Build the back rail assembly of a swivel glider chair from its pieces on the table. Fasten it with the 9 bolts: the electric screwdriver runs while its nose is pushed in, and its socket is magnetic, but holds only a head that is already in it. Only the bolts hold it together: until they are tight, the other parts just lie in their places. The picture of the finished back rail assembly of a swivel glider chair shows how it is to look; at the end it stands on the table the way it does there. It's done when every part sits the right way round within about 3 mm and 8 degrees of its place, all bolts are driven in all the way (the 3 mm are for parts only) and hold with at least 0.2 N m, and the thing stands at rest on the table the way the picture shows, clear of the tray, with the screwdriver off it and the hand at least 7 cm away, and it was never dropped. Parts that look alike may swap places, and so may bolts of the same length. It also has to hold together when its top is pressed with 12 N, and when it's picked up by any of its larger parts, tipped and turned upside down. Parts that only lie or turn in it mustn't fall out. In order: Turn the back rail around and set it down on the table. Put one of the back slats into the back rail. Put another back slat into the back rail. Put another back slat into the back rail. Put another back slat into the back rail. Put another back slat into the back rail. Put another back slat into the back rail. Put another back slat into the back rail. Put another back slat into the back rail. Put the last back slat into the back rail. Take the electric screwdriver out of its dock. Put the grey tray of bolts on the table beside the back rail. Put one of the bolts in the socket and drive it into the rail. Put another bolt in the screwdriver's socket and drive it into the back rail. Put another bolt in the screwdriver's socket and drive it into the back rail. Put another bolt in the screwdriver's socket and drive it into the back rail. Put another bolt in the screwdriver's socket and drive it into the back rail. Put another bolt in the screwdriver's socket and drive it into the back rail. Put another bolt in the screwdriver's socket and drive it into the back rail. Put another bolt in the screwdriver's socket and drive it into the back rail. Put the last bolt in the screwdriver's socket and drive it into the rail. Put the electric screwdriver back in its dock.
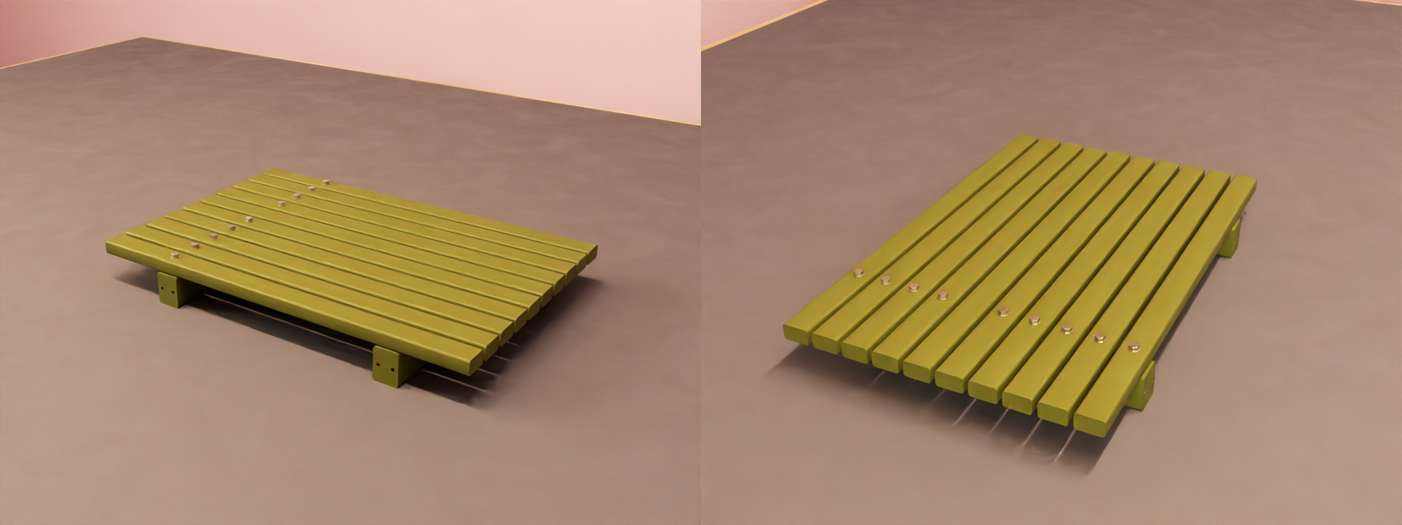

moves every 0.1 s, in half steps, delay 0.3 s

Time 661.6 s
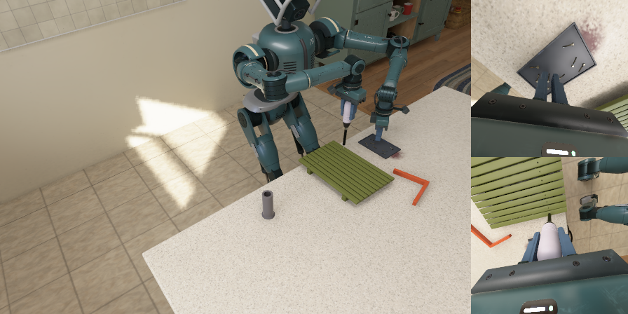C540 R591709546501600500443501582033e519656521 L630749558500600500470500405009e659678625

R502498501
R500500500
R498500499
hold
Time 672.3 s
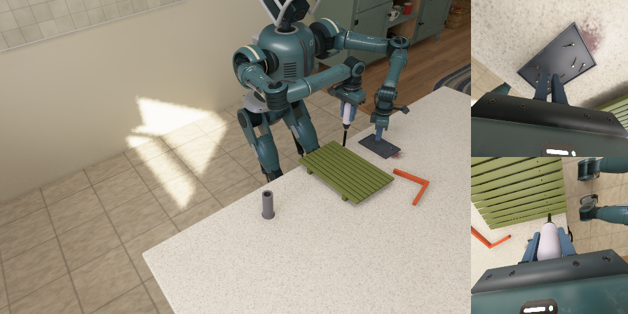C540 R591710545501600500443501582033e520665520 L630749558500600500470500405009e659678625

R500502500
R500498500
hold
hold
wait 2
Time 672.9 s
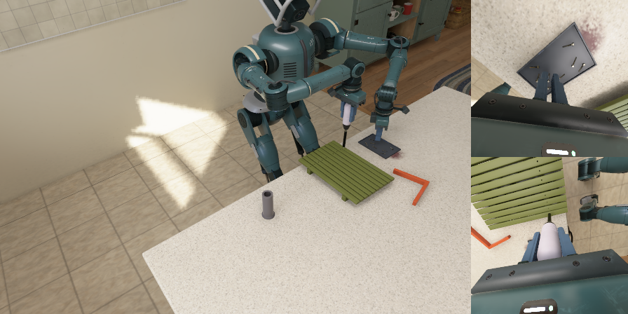C540 R591711545501600500443501582033e520665520 L630749558500600500470500405009e659678625

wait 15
R502500501
R503500503
R505502504
hold
R503500503
R503500503
R503500503
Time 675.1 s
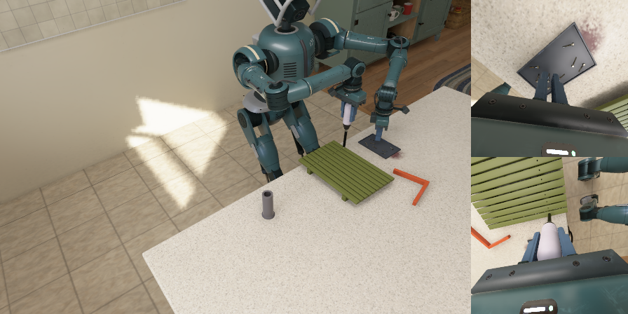C540 R591711546501600499443501582033e521665521 L630749558500600500470500405009e659678625

hold
R500500500
R498500499
R497500497
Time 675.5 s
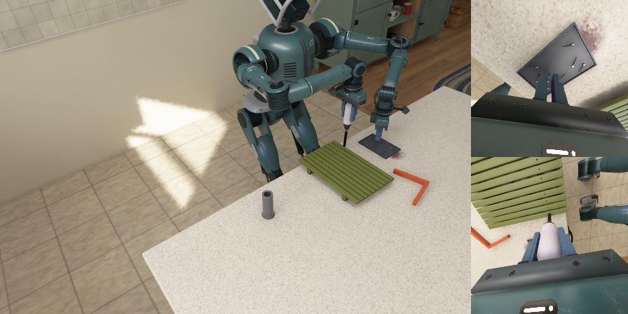C540 R591711546500600499443501582033e521665521 L630749558500600500470500405009e659678625

R495500496
hold
R497500497
R497500497
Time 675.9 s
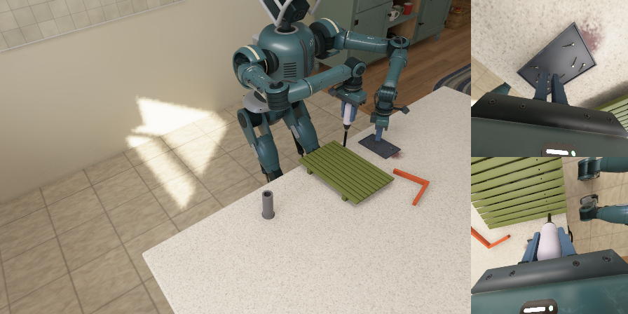C540 R591711546501600499443501582033e521665521 L630749558500600500470500405009e659678625

hold
hold
R502502501
R503500503
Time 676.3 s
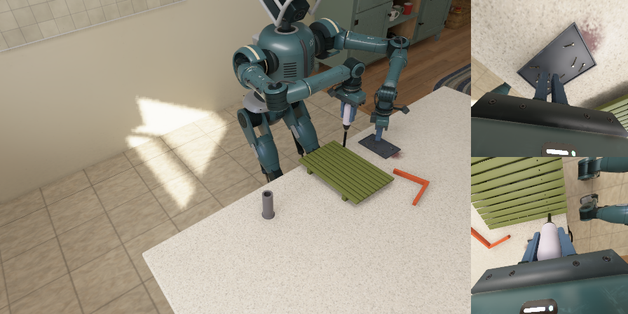C540 R591711545501600500443501582033e520666520 L630749558500600500470500405009e659678626

hold
R502500501
hold
hold
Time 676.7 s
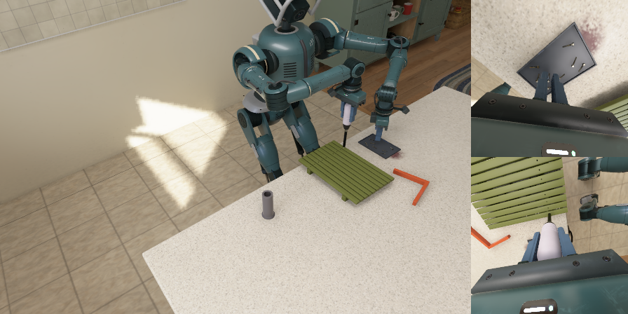C540 R591711546501600500443501582033e520666520 L630749558500600500470500405009e659678625

hold
Re501520498
hold
hold
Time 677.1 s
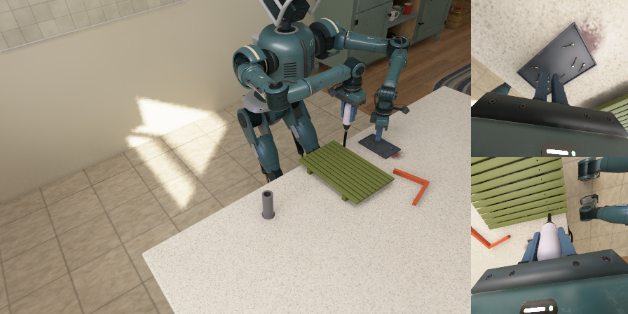C540 R591711546501600499443501582033e521666520 L630749558500600500470500405009e659678625

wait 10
R500502500
R500506500
R500508500
R500508500
hold
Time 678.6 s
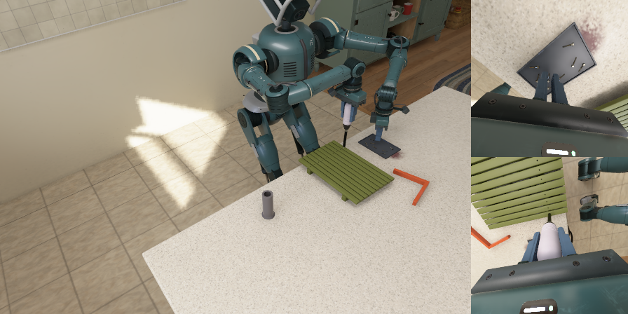C540 R591711546501600499443501582033e521668520 L630749558500600500470500405009e659678625

hold
hold
hold
R500508500
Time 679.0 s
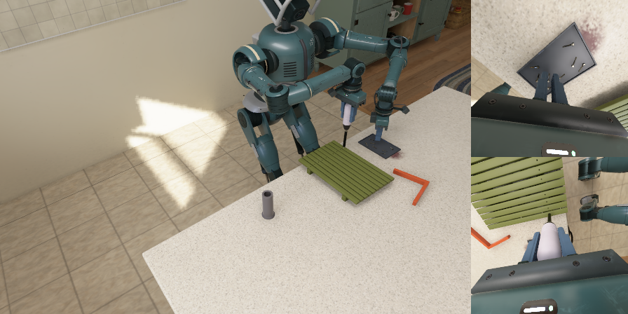C540 R591712546501600499443501582033e521668520 L630749558500600500470500405009e659678625

hold
hold
R500508500
hold
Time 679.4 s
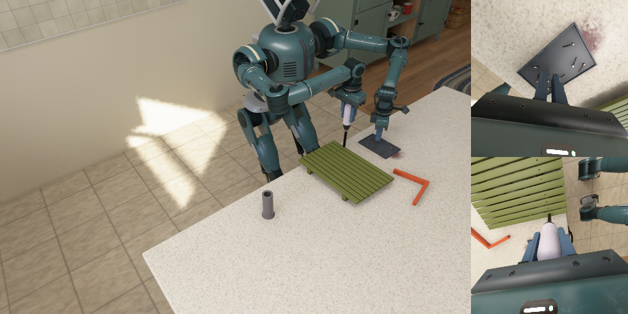C540 R591712546501600499443501582033e521668520 L630749558500600500470500405009e659678625

hold
R500508500
hold
hold
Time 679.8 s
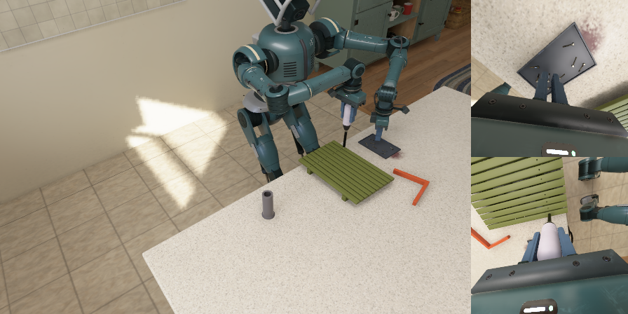C540 R591712546501600499443501582033e521668520 L630749558500600500470500405009e659678625

R500508500
hold
R500510500
hold
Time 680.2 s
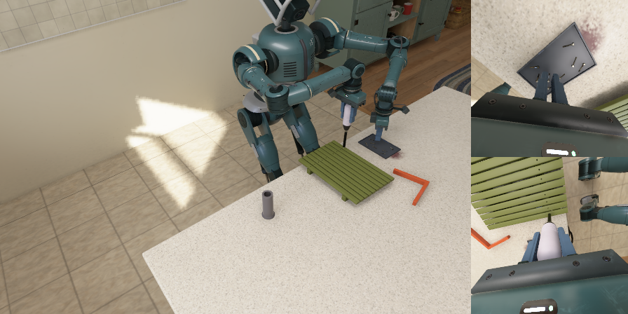C540 R591712546501600499443501582033e521668520 L630749558500600500470500405009e659678625

hold
hold
hold
hold
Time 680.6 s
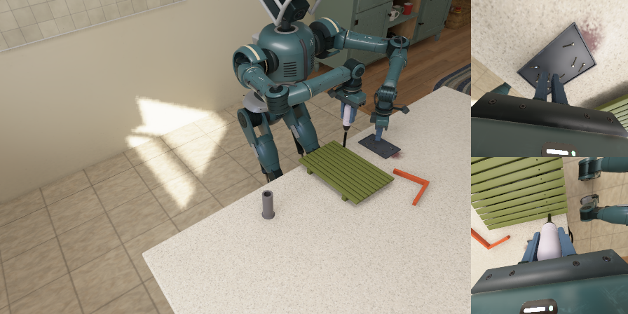C540 R591713546501600499443501582033e521669520 L630749558500600500470500405009e659678625

hold
R500510500
hold
hold
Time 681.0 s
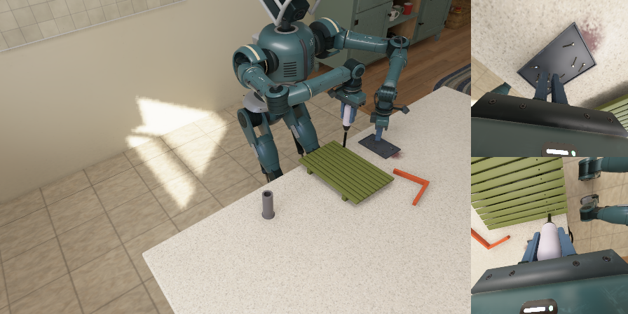C540 R591713546501600499443501582033e521669520 L630749558500600500470500405009e659678625

hold
hold
hold
hold
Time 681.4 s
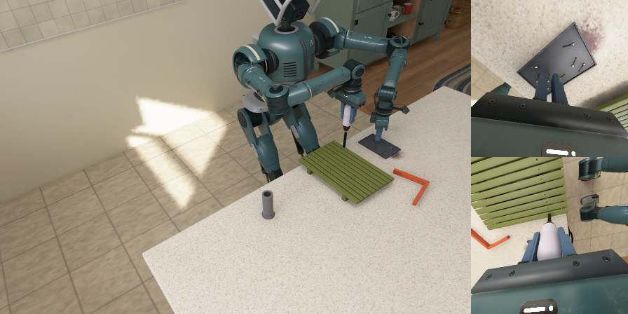C540 R591713546501600499443501582033e521669520 L630749558500600500470500405009e659678625

hold
hold
hold
R500510500
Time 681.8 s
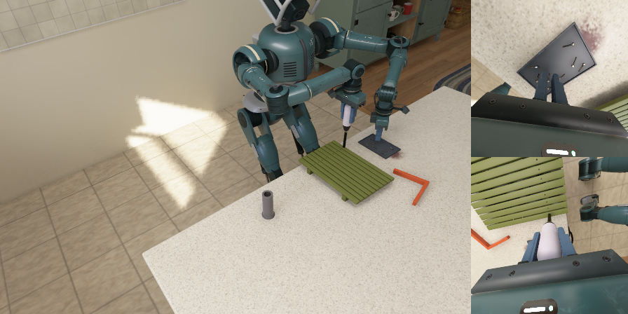C540 R591713546501600499443501582033e521669520 L630749558500600500470500405009e659678625

hold
R500508500
hold
R500508500
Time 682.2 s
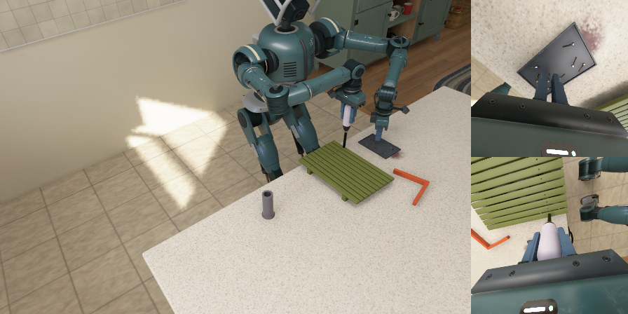C540 R591713546501600499443501582033e521669520 L630749558500600500470500405009e659678625

hold
hold
R500510500
hold
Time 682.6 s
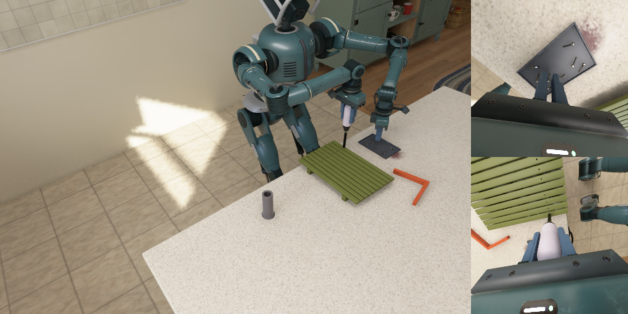C540 R591713546501600499443501582033e521669520 L630749558500600500470500405009e659678625

hold
hold
hold
hold
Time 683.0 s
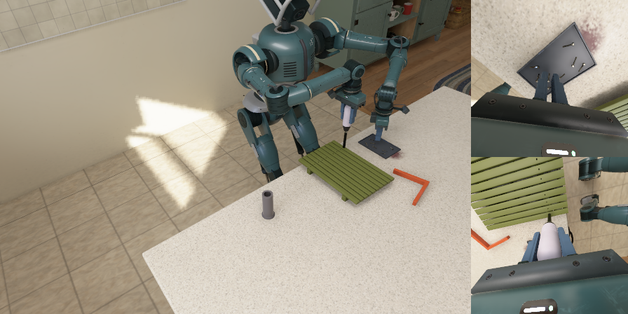C540 R591714546501600499443501582033e521669520 L630749558500600500470500405009e659678625

hold
R500510500
hold
hold
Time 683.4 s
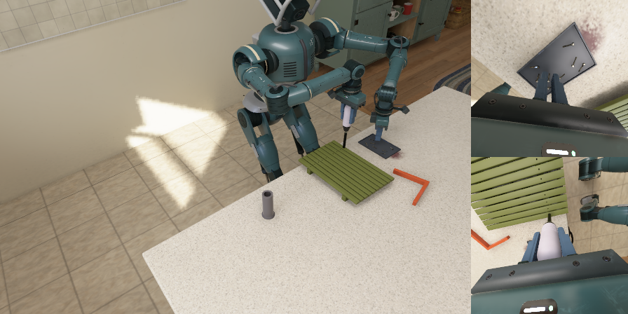C540 R591714546501600499443501582033e521669520 L630749558500600500470500405009e659678625

R500510500
R501508498
hold
R500508500
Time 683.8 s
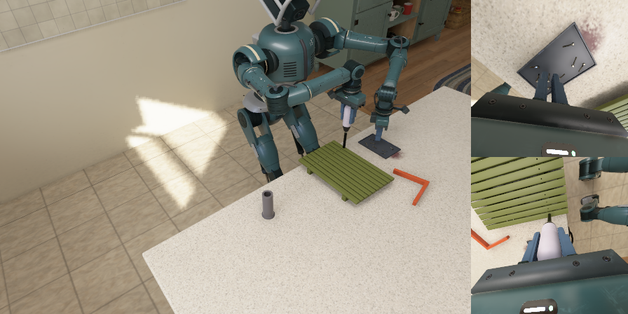C540 R591714546501600499443501582033e521669520 L630749558500600500470500405009e659678625

hold
hold
hold
hold
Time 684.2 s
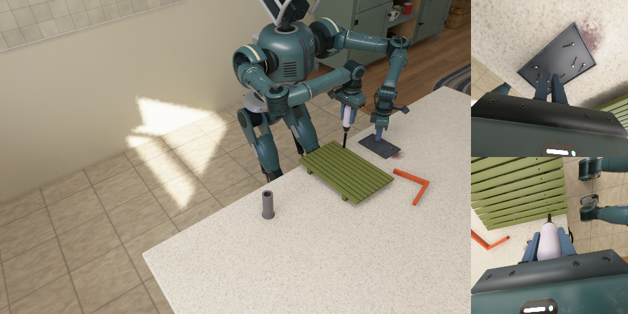C540 R591714546501600499443501582033e521669520 L630749558500600500470500405009e659678625

hold
L498502499
L494504501500496500500
L493508502500494500500
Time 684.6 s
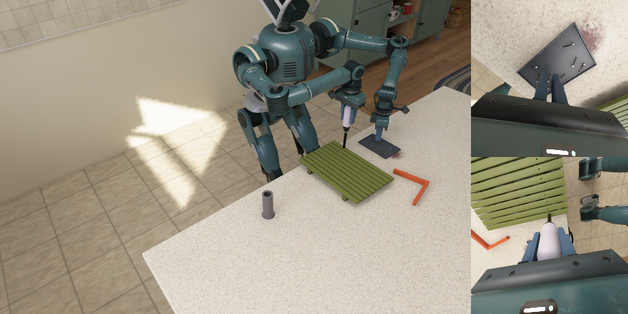C540 R591714546501600499443501582033e521669520 L630749558500600500470500405009e659678625

L490508502500494500500
L490508502500494500500
L492508501500494500500
L494510501
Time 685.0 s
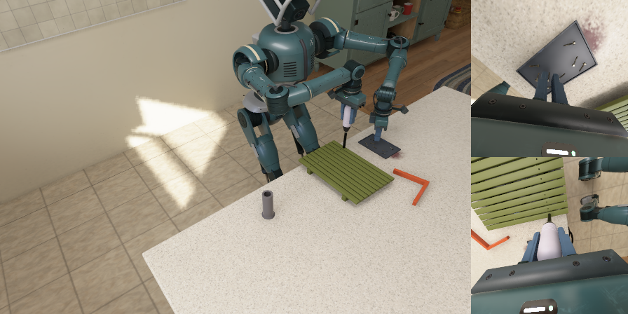C540 R591714546501600499443501582033e521669520 L630750558500600500472500404009e659679625

L497512500
L501512498
L501512498
L501512498
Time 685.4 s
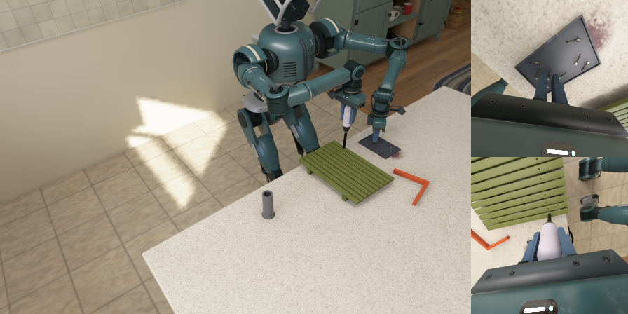C540 R591714546501600499443501582033e521669520 L628751559500600500476500403009e659680625

L501510498
L500510500
L500510500
L500508500
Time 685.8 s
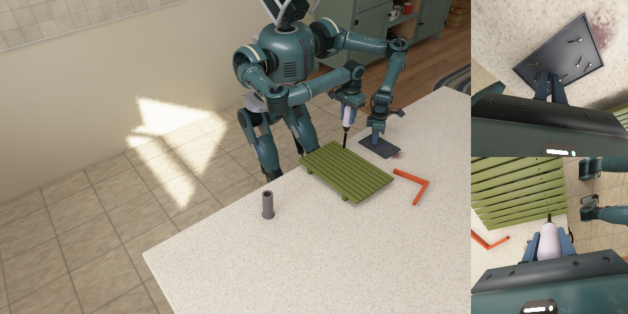C540 R591714546501600499443501582033e521669520 L628754558500600500476500403009e659681624

L500506500
L502506501
L500500500
hold
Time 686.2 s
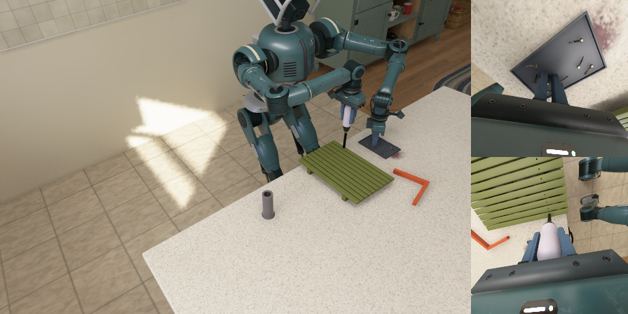C540 R591714546501600499443501582033e521669520 L628756558500600500476500403009e658682624

hold
hold
hold
hold
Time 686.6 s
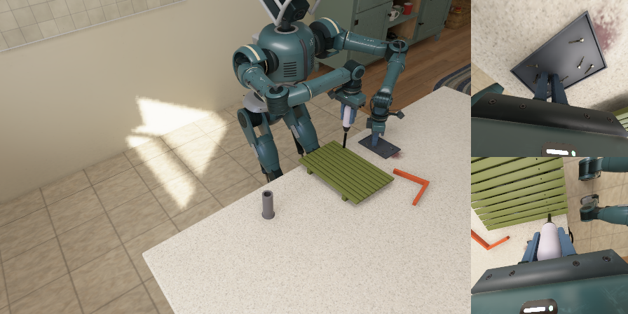C540 R591714546501600499443501582033e521669520 L627756558500600500476500403009e658682624

L503500500500500500491
hold
hold
hold
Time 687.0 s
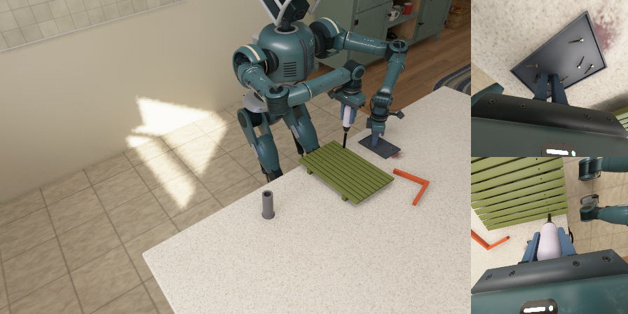C540 R591714546501600499443501582033e521669520 L627756558500600500476500403009e658682624

L500498500
L500488500
L500474500
L498454499
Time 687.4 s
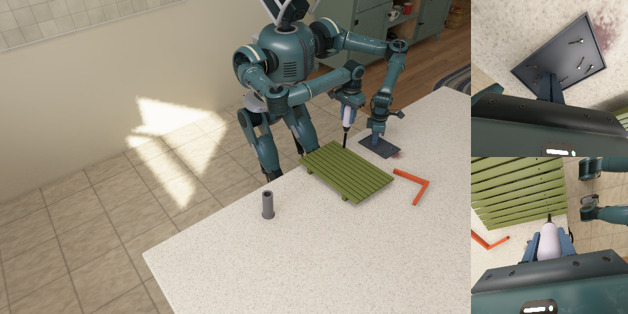C540 R591714546501600499443501582033e521669520 L628756558500600500476500403002e658682624

L497444497
L498464499
L500490500502500501500
hold
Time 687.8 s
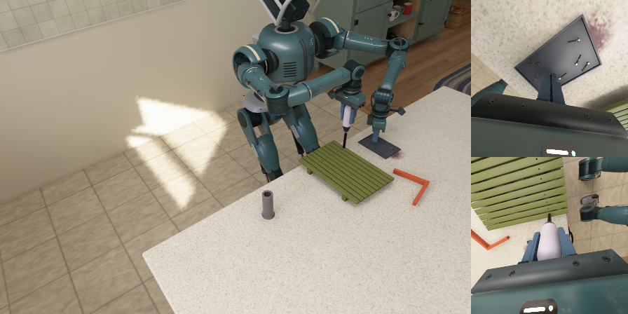C540 R591714546501600499443501582033e521669520 L628750559500600500476500403002e659679625

hold
hold
hold
hold
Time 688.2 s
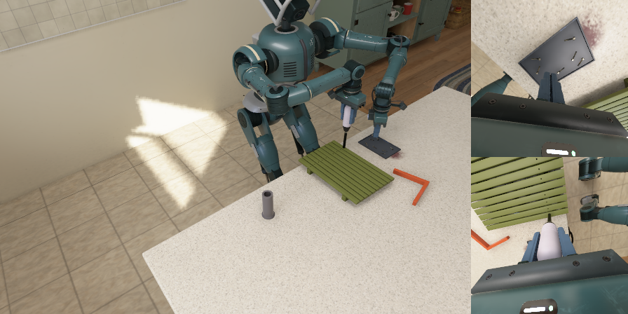C540 R591714546501600499443501582033e521669520 L628745558500600500476500403002e659677625

hold
hold
hold
hold
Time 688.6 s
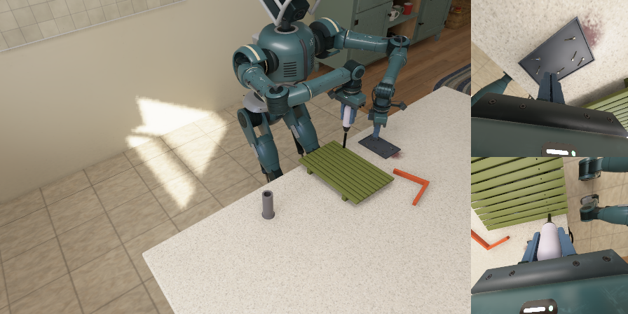C540 R591714546501600499443501582033e521669520 L627745558500600500476500403002e659677625

hold
hold
hold
hold
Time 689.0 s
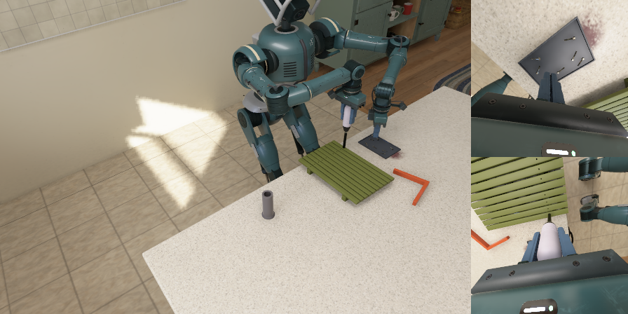C540 R591714546501600499443501582033e521669520 L627745558500600500476500403002e659677625

hold
hold
hold
hold
